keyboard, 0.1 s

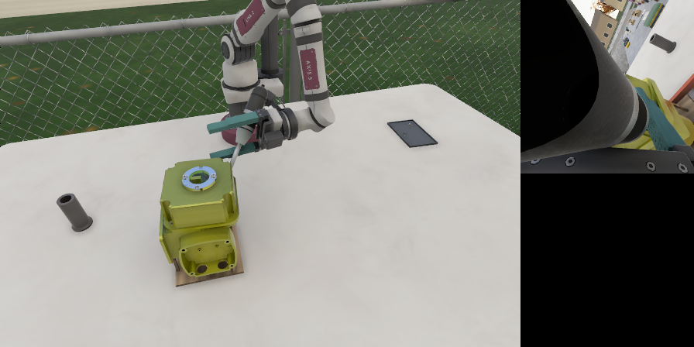R -104 335 485, -92 0 -39, -12 95 28, 80. Camera 561, -2 65 76, 100 4 0

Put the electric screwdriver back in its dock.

> x1
